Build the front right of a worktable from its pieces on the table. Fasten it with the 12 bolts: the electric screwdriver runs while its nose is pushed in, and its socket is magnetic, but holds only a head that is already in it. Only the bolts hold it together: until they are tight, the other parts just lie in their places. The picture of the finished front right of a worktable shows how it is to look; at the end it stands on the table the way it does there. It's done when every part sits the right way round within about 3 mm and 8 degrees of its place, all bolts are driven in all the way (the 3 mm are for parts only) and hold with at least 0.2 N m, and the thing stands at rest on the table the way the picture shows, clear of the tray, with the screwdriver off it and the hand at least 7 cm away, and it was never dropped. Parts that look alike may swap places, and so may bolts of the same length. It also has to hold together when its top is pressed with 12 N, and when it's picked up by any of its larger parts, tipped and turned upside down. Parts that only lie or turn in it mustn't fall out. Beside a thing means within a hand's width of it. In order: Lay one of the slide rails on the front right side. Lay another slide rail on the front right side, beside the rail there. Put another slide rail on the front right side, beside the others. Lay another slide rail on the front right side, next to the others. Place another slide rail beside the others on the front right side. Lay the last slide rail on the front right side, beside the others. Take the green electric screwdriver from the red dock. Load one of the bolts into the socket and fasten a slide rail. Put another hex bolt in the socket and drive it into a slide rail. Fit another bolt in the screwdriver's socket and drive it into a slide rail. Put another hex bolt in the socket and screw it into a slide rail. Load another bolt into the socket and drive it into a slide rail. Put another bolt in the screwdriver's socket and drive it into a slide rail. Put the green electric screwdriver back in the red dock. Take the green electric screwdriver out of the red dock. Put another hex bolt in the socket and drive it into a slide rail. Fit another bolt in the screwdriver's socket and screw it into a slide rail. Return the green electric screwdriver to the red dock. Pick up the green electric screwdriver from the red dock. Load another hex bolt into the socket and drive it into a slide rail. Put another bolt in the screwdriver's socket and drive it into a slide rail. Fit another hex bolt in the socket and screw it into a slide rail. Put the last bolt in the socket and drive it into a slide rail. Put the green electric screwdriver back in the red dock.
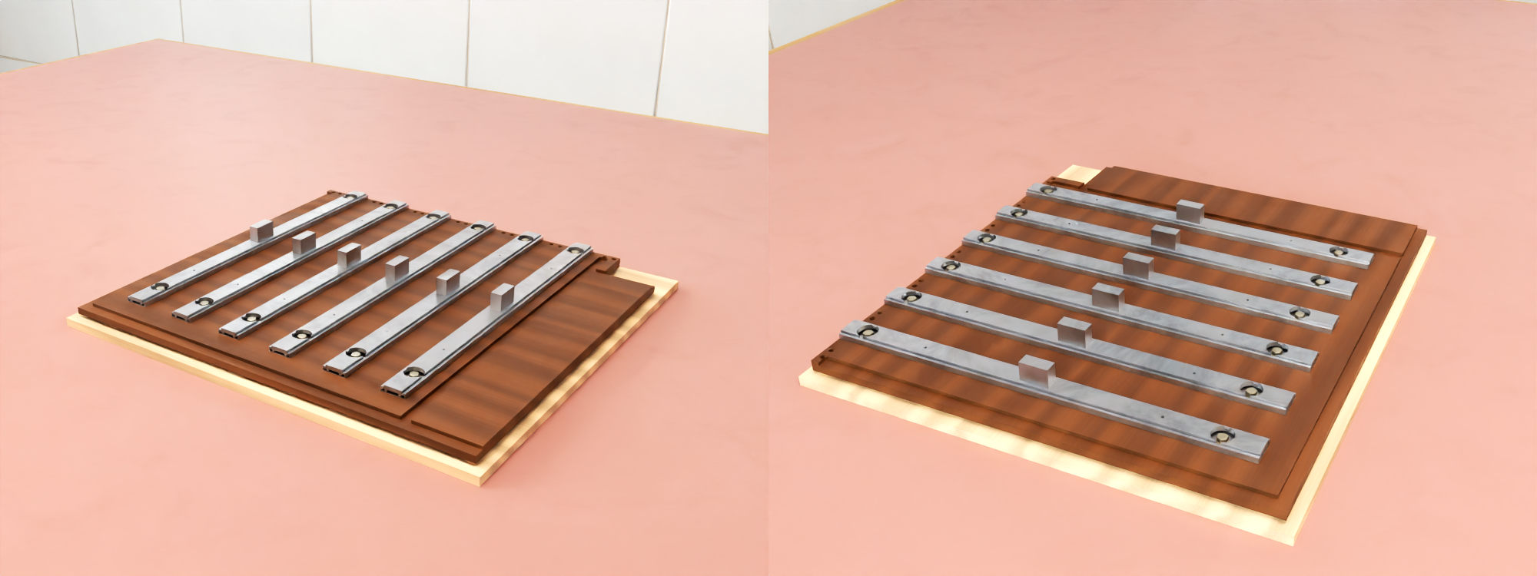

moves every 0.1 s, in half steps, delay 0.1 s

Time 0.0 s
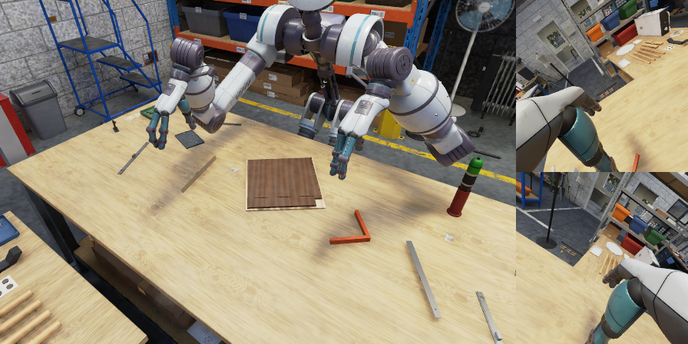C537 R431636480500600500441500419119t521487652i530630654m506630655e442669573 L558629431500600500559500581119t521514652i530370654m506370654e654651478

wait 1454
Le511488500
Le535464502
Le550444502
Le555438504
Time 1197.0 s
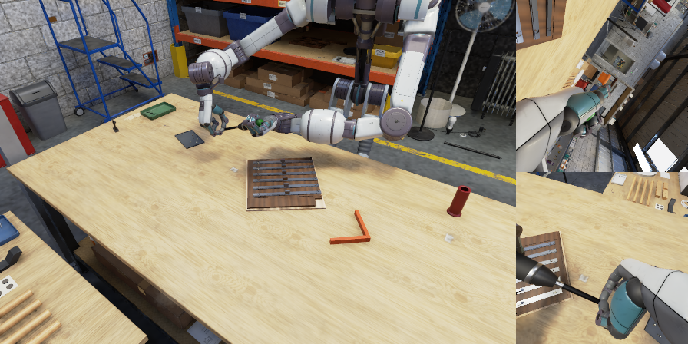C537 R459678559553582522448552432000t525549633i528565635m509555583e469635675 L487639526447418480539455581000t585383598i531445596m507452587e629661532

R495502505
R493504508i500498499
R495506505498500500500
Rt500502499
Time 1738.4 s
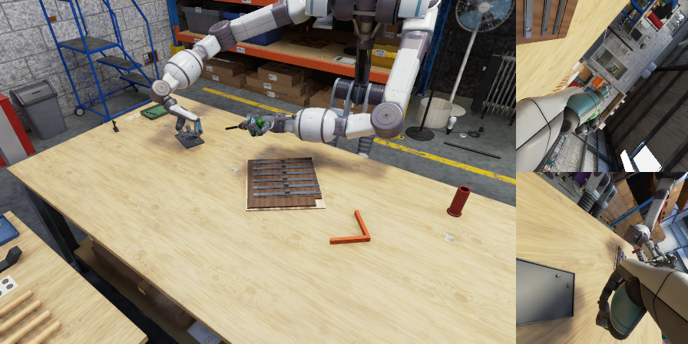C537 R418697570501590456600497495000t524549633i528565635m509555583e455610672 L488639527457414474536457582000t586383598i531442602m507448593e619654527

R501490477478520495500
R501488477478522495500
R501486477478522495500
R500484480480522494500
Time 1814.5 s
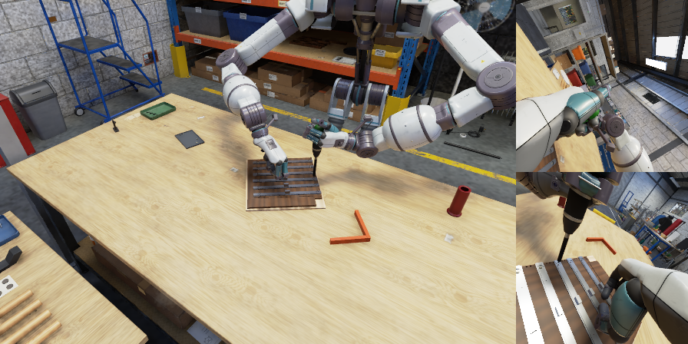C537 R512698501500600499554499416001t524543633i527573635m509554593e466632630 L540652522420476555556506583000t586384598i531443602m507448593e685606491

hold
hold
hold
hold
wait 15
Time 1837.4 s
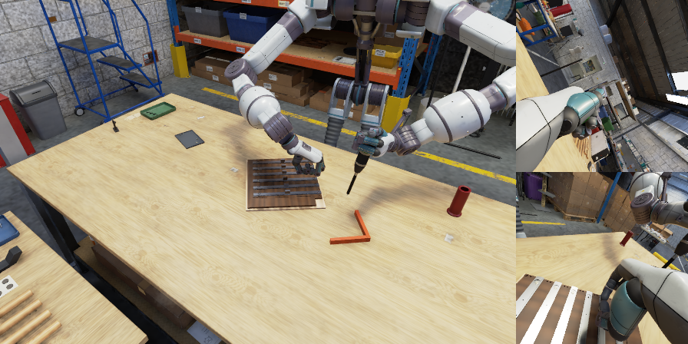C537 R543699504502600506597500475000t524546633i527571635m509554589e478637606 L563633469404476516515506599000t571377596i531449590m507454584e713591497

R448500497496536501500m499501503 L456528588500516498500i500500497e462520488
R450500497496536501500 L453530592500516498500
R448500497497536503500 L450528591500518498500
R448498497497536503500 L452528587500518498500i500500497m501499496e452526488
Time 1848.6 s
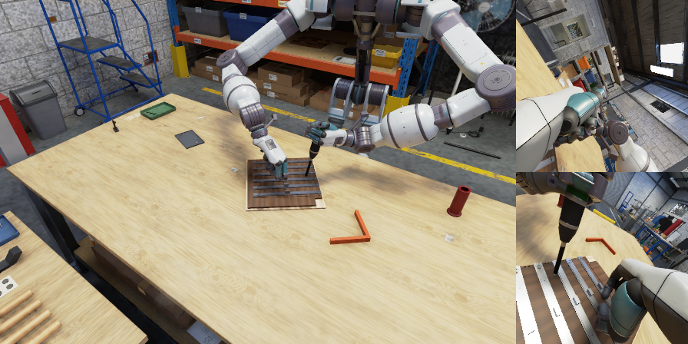C537 R512698501500600499555499416001t524543633i527574635m508554593e466633630 L538651520414478546546505589000t571377596i531452588m507456582e685609492

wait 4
L502500500
L516496490502500502500e511492502
L532492479507500503500
L539488475
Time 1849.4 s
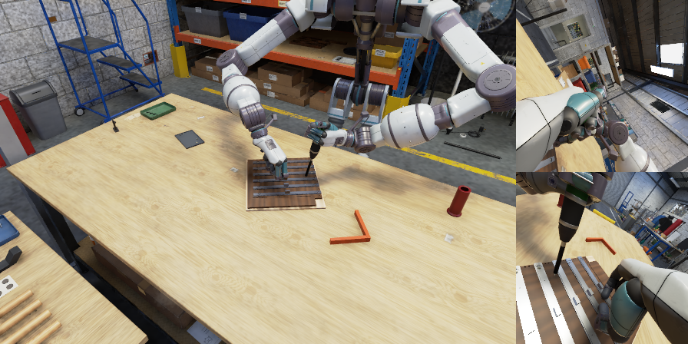C537 R512698501500600499555499416001t524543633i527574635m508554593e466633630 L539651519414477545545505589000t571377596i531452588m507456582e686608492

L535488480
L520490487m500498496e518484500
L507496494
hold
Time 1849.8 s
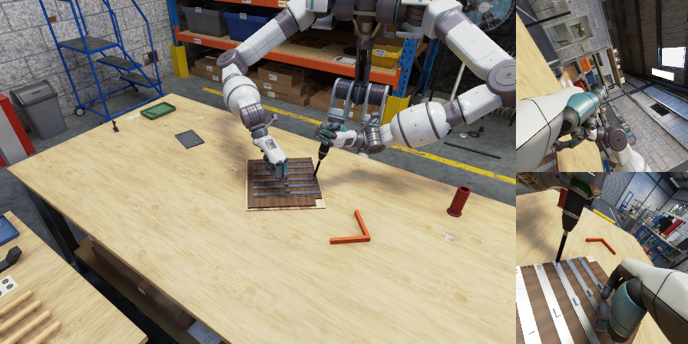C537 R512698501500600499555499416001t524543633i527574635m508554593e466633630 L546649515414475545545503589000t571377596i531452588m507456582e692605493

hold
hold
hold
hold
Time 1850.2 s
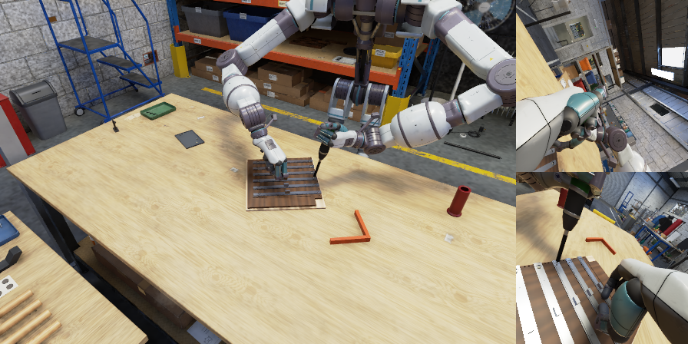C537 R512698501500600499555499416001t524543633i527574635m508554593e466633630 L546649514414475545545503589000t571377596i531452588m507456581e692605493

hold
hold
hold
hold
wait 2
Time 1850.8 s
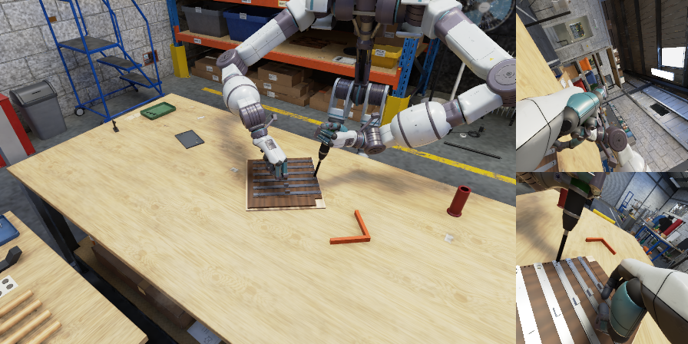C537 R512698501500600499555499416001t524543633i527574635m508554593e466633630 L546649514414475545545503589000t571377596i531452588m507456581e692605493

hold
hold
hold
hold
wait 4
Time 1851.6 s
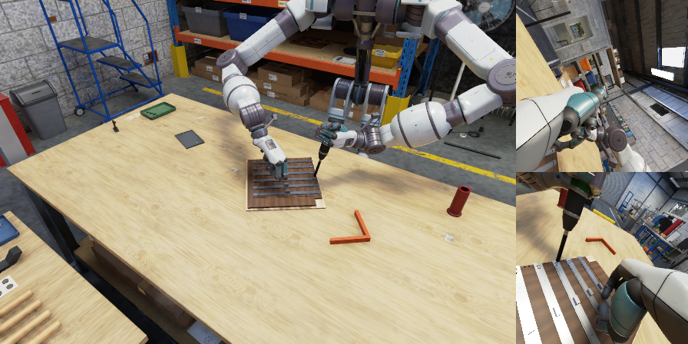C537 R512698501500600499555499416001t524543633i527574635m508554593e466633630 L546649514414475545545503589000t571377596i531452588m507456581e692605493

hold
hold
hold
hold
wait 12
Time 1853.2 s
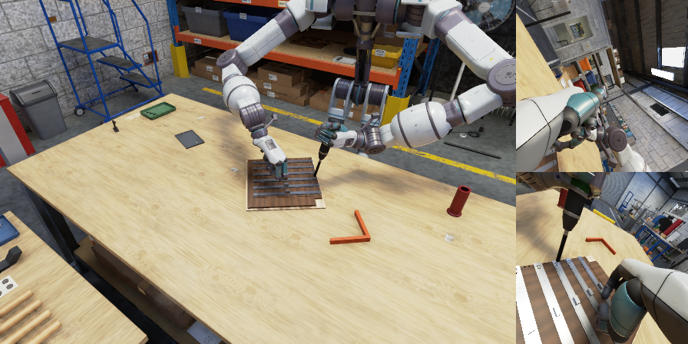C537 R512698501500600499555499416001t524543633i527574635m508554593e466633630 L546649514414475545545503589000t571377596i531452588m507456581e692605493

hold
hold
hold
hold
hold
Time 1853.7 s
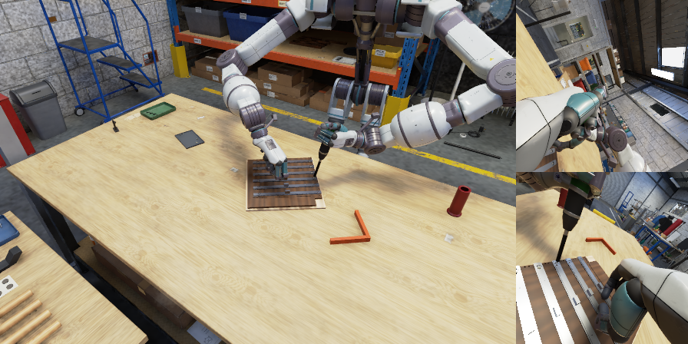C537 R512698501500600499555499416001t524543633i527574635m508554593e466633630 L546649514414475545545503589000t571377596i531452588m507456581e692605493

hold
hold
hold
hold
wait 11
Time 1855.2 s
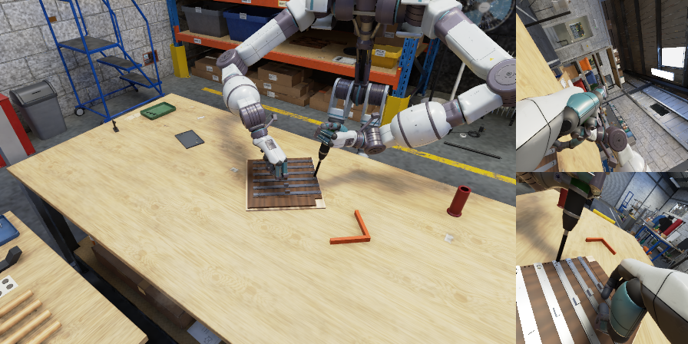C537 R512698501500600499555499416001t524543633i527574635m508554593e466633630 L546649514414475545545503589000t571377596i531452588m507456581e692605493

hold
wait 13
L497500503
L495500503
hold
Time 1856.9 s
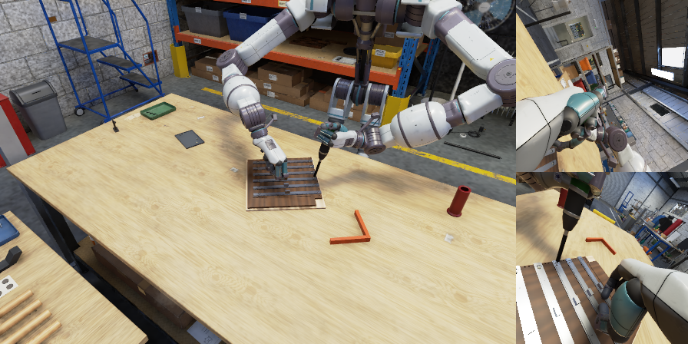C537 R512698501500600499555499416001t524543633i527574635m508554593e466633630 L546649515414475545545503589000t571377596i531452588m507456581e692605493

L498502500
hold
hold
hold
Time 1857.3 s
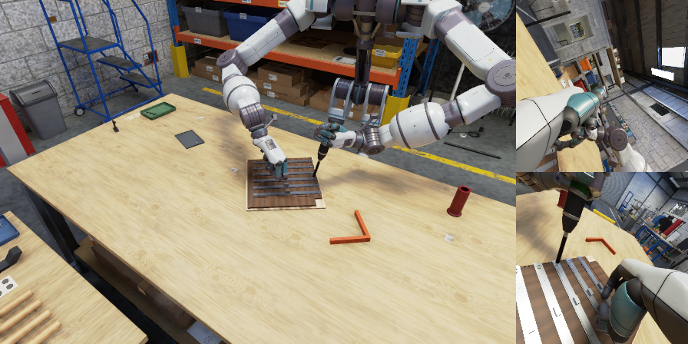C537 R512698501500600499555499416001t524543633i527574635m508554593e466633630 L545650515414475545545503589000t571377596i531452588m507456581e692606493

hold
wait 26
L500502502498504498500
L500502502498508498500
L500502500500508498500
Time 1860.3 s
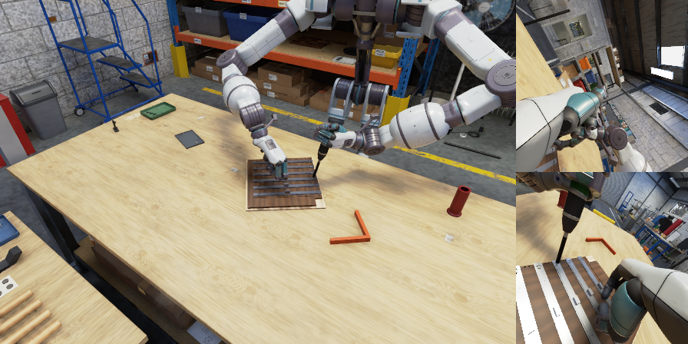C537 R512698501500600499555499416001t524543633i527574635m508554593e466633630 L545650515415475546547504588000t571377596i531452588m507456581e691605492

L500500500500506498500
L500500502500504498500
L500500502500504498500
L500502500498506498500
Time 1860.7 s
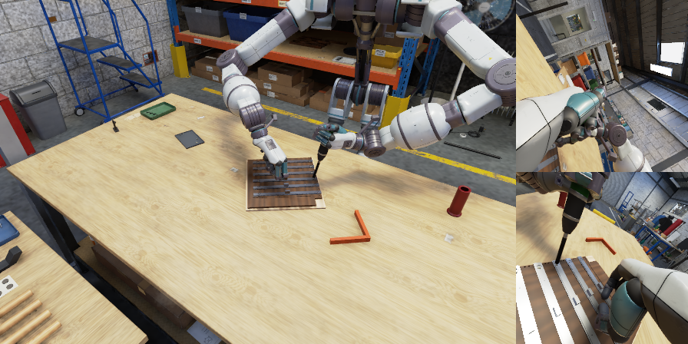C537 R512698501500600499555499416001t524543633i527574635m508554593e466633630 L545651515417475550551503586000t571377596i531452588m507456581e691604492

hold
L500502498500504500500
L502502500500506500500
L502502502i500500496
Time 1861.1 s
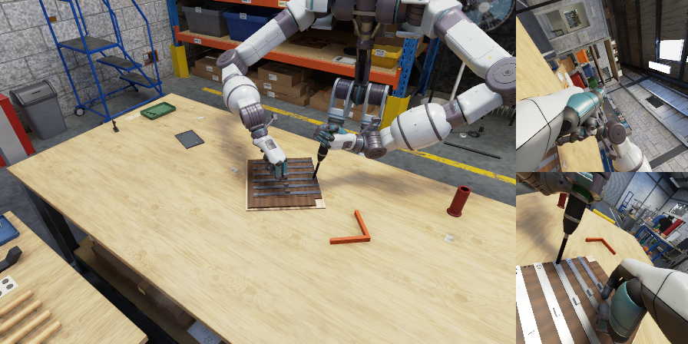C537 R512698501500600499555499416001t524543633i527574635m508554593e466633630 L545651515419475553554504584000t571377596i531452588m507456581e690603492

L502502502500504500500
L500504502
hold
Lm500498496
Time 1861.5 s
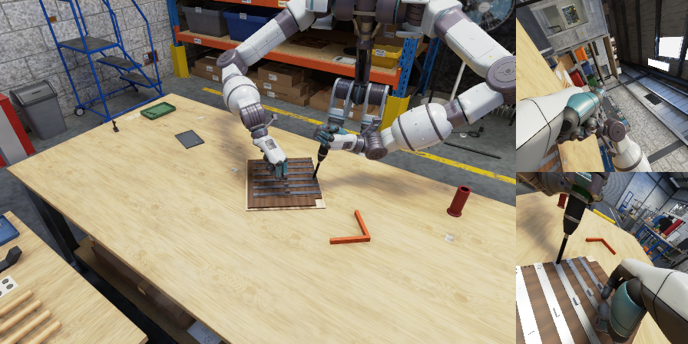C537 R512698501500600499555499416001t524543633i527574635m508554593e466633630 L546651516420476555556504583000t571377596i531452587m507456581e690602491

hold
hold
hold
hold
